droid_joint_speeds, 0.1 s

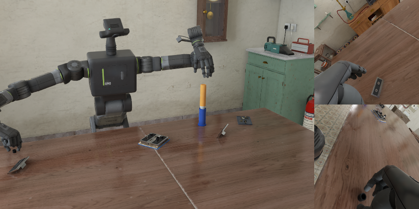R joints 63 71 -48 52 114 -92 -94, 455 -559 21, 0 1 -100, 31 95 1, 17, tips 15 25 124, 15 69 126, 7 43 74, -10 40 66, -21 39 60. L joints 110 72 -61 102 82 -96 29, 485 393 313, 0 0 -100, -100 -3 0, 96, tips 15 12 123, 21 -106 124, 4 -106 125, -13 -107 122, -28 -104 102. Torso joints 180. Base. Camera 1865 -276 671, -90 28 -33, 30 95 -2

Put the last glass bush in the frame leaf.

[-0.01, -0.01, 0.00, -0.01, 0.00, 0.01, -0.01, 0.82, 0.000, 0.000, 0.000, 0.000, 0.000, 0.000, 0.000, 0.000, 0.000, 0.000, 0.000, 0.000, 0.000, 0.000, 0.000, 0.00, 0.00, 0.00, 0.00, 0.00, 0.00, 0.00, 0.00, 0.000, 0.000, 0.000, 0.000, 0.000, 0.000, 0.000, 0.000, 0.000, 0.000, 0.000, 0.000, 0.000, 0.000, 0.000, 0.000, 0.000, 0.000, 0.00]
